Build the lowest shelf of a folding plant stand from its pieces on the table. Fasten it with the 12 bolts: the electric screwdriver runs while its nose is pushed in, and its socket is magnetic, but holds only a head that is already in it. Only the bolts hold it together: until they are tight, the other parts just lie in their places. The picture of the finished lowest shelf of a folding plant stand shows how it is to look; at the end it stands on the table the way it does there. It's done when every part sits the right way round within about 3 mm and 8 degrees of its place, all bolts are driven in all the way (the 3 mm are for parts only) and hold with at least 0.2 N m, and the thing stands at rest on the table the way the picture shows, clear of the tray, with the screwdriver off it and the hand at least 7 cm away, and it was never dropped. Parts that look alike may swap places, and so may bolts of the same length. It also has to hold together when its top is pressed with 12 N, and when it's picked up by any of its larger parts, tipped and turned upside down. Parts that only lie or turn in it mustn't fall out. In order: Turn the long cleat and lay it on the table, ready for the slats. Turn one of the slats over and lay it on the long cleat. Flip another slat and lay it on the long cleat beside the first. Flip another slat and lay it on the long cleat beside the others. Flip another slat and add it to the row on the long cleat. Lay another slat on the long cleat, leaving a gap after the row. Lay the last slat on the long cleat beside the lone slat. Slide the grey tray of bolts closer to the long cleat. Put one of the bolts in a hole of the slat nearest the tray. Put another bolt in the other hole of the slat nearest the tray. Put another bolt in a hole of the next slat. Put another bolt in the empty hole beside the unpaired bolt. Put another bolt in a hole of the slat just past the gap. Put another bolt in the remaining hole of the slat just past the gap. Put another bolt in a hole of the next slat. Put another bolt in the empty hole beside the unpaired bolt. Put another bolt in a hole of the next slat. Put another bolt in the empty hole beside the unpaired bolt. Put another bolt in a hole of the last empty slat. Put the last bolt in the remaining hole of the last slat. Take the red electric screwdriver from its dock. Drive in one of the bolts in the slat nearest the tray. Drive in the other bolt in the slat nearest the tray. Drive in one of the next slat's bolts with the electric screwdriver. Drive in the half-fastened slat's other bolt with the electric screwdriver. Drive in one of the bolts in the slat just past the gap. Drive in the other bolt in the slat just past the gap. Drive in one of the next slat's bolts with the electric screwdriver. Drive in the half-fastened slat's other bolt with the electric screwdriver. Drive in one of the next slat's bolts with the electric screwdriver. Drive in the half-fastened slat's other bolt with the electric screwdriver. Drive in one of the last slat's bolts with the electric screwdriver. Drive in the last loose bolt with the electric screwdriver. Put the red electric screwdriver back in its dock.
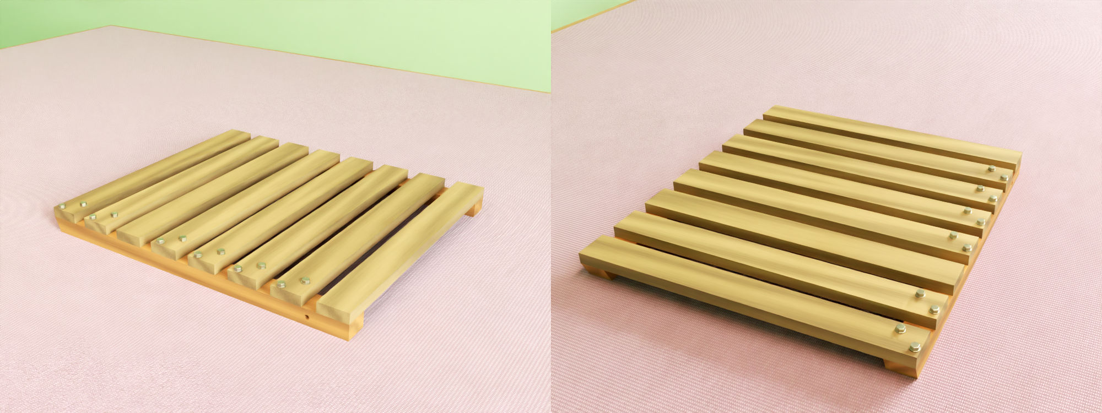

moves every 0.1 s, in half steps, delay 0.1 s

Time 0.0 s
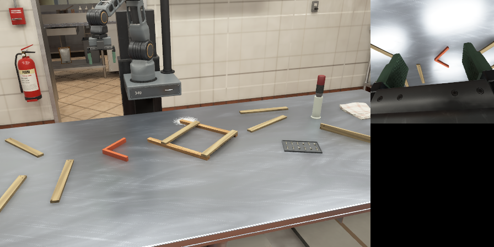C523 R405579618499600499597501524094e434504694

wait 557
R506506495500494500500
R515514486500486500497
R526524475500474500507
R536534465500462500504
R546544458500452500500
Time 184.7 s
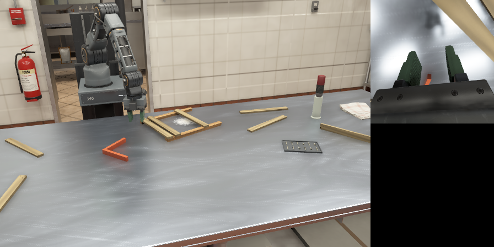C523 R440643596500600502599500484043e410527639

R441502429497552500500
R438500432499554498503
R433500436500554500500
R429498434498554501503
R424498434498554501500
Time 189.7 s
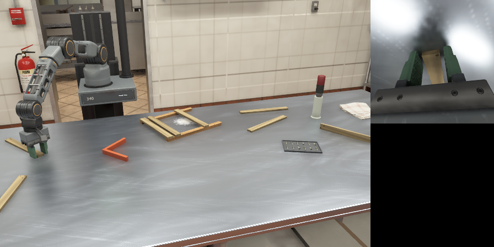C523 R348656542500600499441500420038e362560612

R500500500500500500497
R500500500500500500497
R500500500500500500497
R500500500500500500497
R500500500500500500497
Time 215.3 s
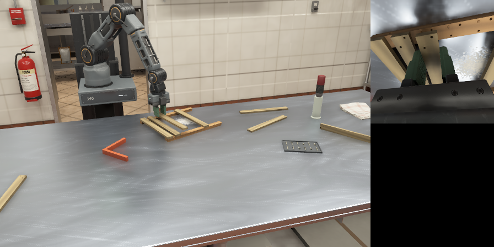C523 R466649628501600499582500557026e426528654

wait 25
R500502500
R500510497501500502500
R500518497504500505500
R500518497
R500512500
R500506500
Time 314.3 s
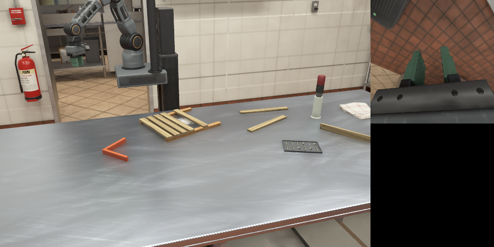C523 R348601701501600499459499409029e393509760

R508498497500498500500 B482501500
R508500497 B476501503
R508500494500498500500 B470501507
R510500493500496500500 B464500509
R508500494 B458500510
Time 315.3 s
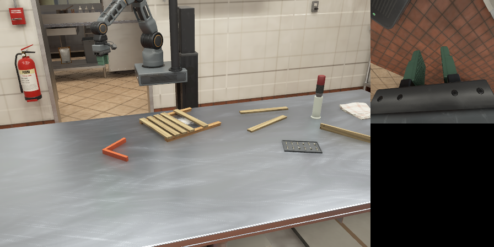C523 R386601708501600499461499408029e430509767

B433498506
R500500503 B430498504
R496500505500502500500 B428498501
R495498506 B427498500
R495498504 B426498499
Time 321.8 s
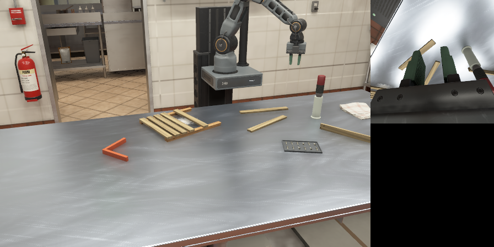C523 R647601682502600502593499463029e586509724

R498498497498502501500
hold
R499500498
hold
hold
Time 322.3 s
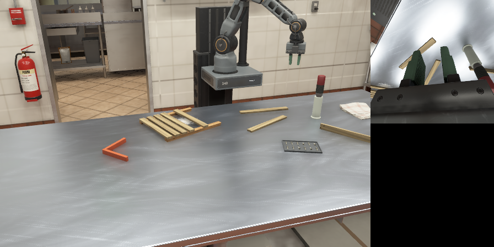C523 R647601681501600501593499462029e586509724

R499500498
R500500500 B500500500
hold
B505500499
R499500498 B516500497
R498500494500502500500 B526500493
R493502488 B526499488
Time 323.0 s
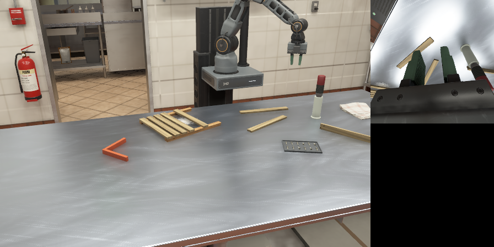C523 R649600678501600501593499463029e587509721

R490500490500502500500 B515499488
R493498498500502500500
R500498507500500500500
R510500510500498500500
R510500507500496500500
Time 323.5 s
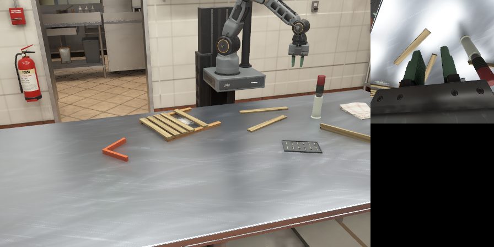C523 R647601670501600501592499460029e588509714

R505498506
hold
hold
hold
R499500498
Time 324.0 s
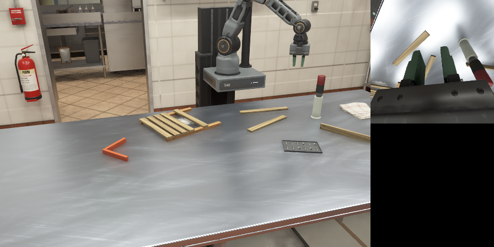C523 R649600671501600501592499462029e589509714

R500500500 B500500500
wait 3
R499502498500502500505
R496514498500508500500
R489530496500516500507
R483548491500528500500
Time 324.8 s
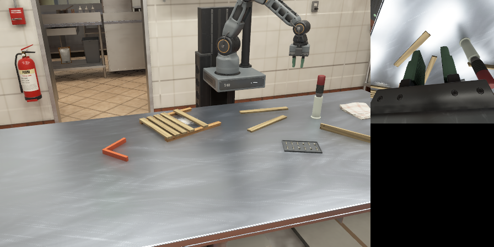C523 R648603671501600501591499458029e589509714

R479562486500538500510
R475574484500546500500
R472580483498550501505
R471580482498550501500
R474580479499548498506
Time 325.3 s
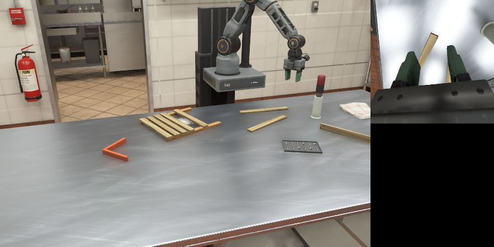C523 R642621667501600501568500426048e593513708

R475582481500550500500
R475580484498550501505
R477572487498544501500
R481562489500538500500
R487546493500528500500
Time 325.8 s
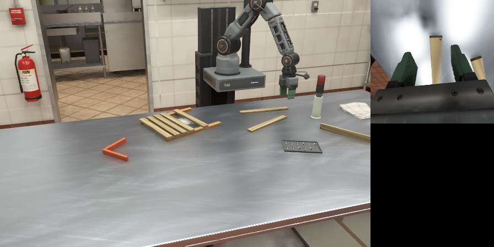C523 R635642662501600500530500405059e600521697

R491530494497518500500
R496514498497508500500
R499504498500502500504
hold
R500498500
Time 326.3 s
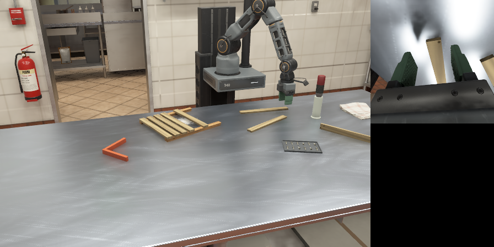C523 R634648661501600500518500402059e602525693

hold
R500500500500500500504
R500500500500500500497
hold
hold
R500500500500500500507
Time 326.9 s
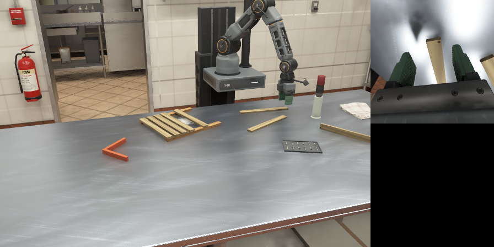C523 R634648661501600500518499402062e602525693

hold
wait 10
R502504499500500500497
R500514497
R502524496
R502530496
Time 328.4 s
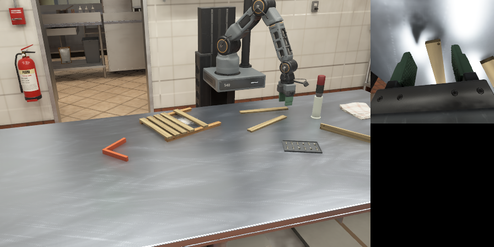C523 R634650661501600500518499402060e603526692

R500530497500502500497
R502528499
R502520499500500500497
hold
R498502501500500500497
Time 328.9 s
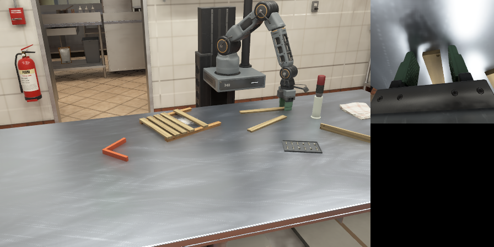C523 R635656660501600500518500402051e606531689

R498500501
R500500500500500500497
hold
R500500500500500500497
hold
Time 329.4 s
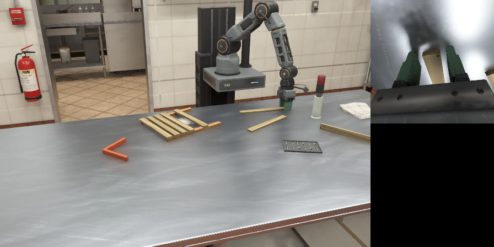C523 R634656660501600500518500402042e606532689

R500500500500500500497
hold
R500500500500500500497
hold
R500500500500500500497
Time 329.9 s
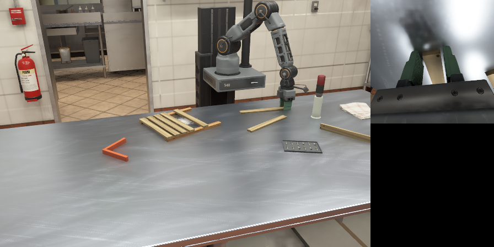C523 R634656660501600500518500402036e606532689

hold
R500498500500500500497
hold
R500500500500500500497
hold
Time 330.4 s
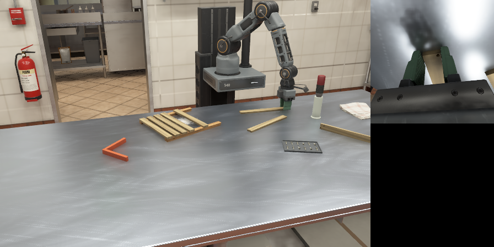C523 R634656660501600500518500402027e606531689

R500500500500500500497
hold
R500500500500500500497
R499500498500500500497
R499500498500500500497
R498500501500500500497
R498500501500500500497
R500500500500500500497
R500500500500500500497
R500500500500500500497
R500500500500500500497
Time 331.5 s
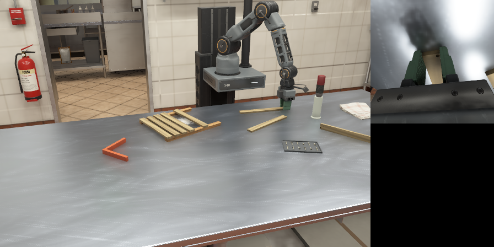C523 R634656660501600500518500402027e606531689

R500500500500500500497
R500500500500500500497
R500500500500500500497
R500500500500500500497
R500500500500500500497
R500500500500500500497
R500500500500500500497
R500500500500500500497
R500500500500500500497
R500500500500500500497
R500500500500500500497
R500500500500500500497
R500500500500500500497
R500500500500500500497
R500500500500500500497
R500500500500500500497
R500500500500500500497
R500500500500500500497
R500500500500500500497
R500500500500500500497
R500500500500500500497
R500500500500500500497
R500500500500500500497
R500500500500500500497
R500500500500500500497
R500490500500500500497
R502476499500500500497
R499460498
R497448500
R498450501
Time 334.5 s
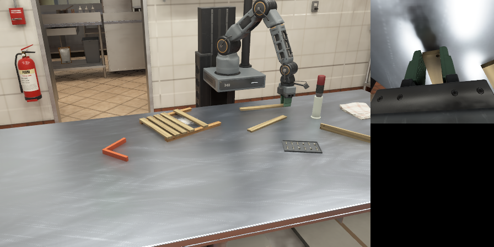C523 R634650660501600500518500402027e604528691

R498462501
R500480500
hold
hold
hold
hold
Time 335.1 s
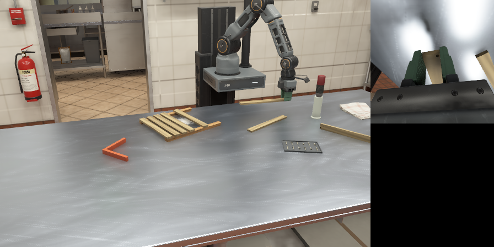C523 R634643660501600500518500402027e601523694

R500500500500500500497
R500500500500500500497 B498500500
R500498500500500500497 B490500500
R498498501500500500497 B478500500
R498498504498500501497 B470500500
R500498503498500501497 B475500500
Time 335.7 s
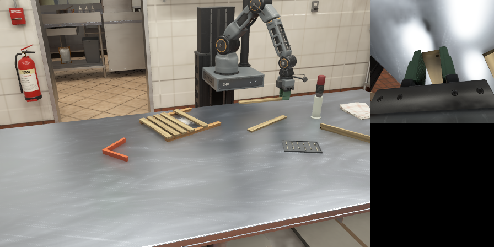C523 R633643664502600500518500402027e599523699

R502500499500500500497 B488500500
R501502494500500500497
hold
R498500501500500500497
R498500501500500500497
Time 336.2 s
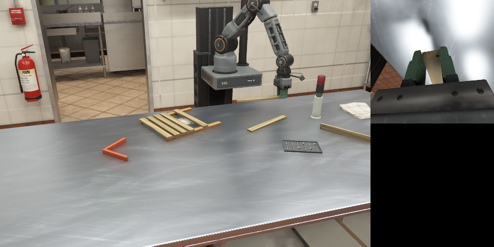C523 R631643671501600499518499402027e598523705

R500500500
R500498500500500500497
R500498500500500500497
R500500500
hold
R500500500500500500497
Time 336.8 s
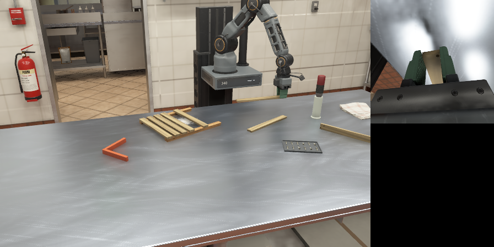C523 R631643671502600500518499402027e598523705

R500498500500500500497
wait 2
R500500500500500500497
R499500498500500500497
R499494498500500497497
R502480499501500492500
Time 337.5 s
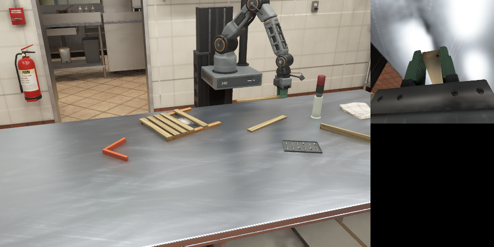C523 R631643671502600500518499402027e598523705

R503460498504500482500
R505442496505500474500
R508424494506500462500
R510408493508500454500
R511400491509500450500
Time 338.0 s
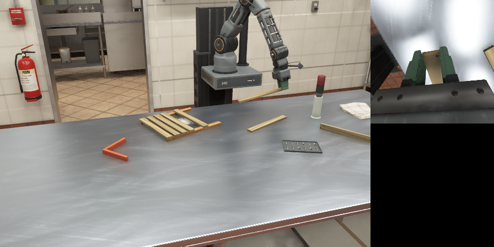C523 R633628670526597503517499401027e588516710

R514400492510498447500
R517404492511498446500
R515408493511500446500
R514416492509500446500
R513428490509500446500
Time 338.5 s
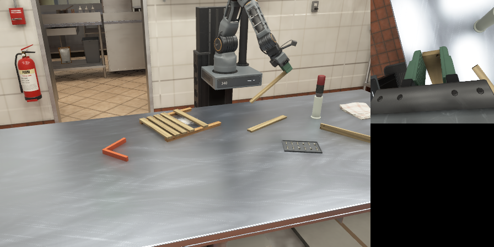C523 R636602668568573511516500401027e575509717

R513444490511498446500
R511460489511498446500
R509474488510500444500
R509484488510500444500
R507490487511500446500
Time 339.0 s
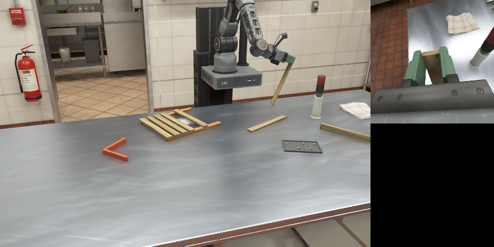C523 R639590665594530516517500401027e573511711

R508496484510500447500
R505502481510500447500
R505508476510500447500
R506514478509498456500
R506524485507498470500
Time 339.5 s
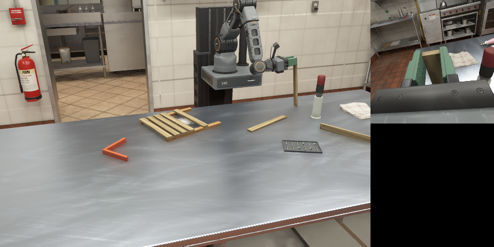C523 R641590659597481516516500401027e578524692

R504528492505500484500
R502528496
R493524498
R480518497
R462524494498500504500
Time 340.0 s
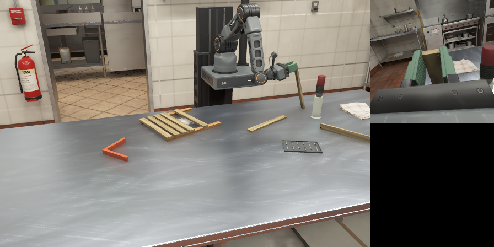C523 R640595658594470516517501401027e582534684

R444530490499500508500
R434538490497500520500
R433542491492500536500
R437544490491500550500
R441544489491500554500
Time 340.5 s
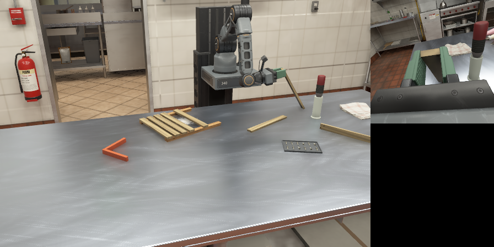C523 R625604655598488517517500401027e572535681

R447546490491500554500
R453548491490500556500
R457546493490500556500
R460546493491500554500
R462550494490500553500
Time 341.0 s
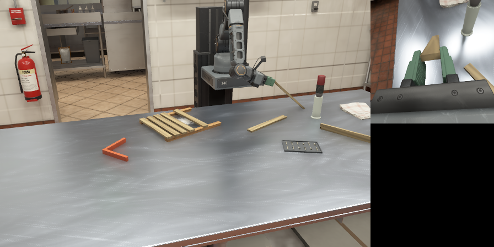C523 R611617653591538516517500401027e564526687

R465552494490500553500
R470552493491500554500
R472554493491500554500
R476558495491500554500
R478560497490500556500
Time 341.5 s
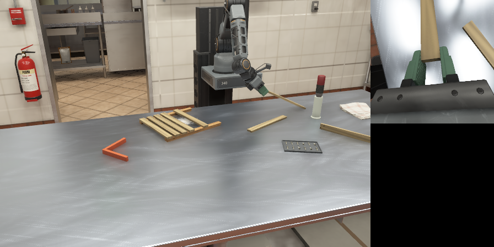C523 R602631651563577511517500401027e566522692

R479562496490500556500
R479564496491500554500
R482568493492500552500
R486572495491500550500
R492564499492500542500
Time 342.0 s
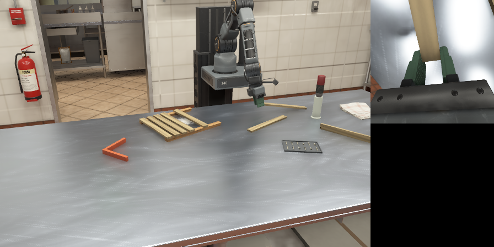C523 R596648649520598503517500401027e574525690

R496544501493500530500
R497526502496500518500
hold
hold
hold
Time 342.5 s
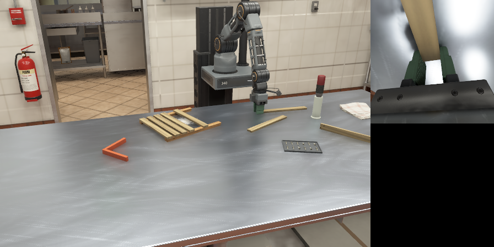C523 R596657649501600499517499402027e582532686

hold
hold
R500500500500500500519
hold
hold
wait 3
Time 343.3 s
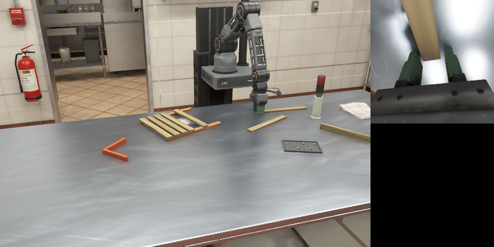C523 R596657649501600499517499402044e582532686

hold
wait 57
R500490500
R501476502501500502505
R514460505
R532450508
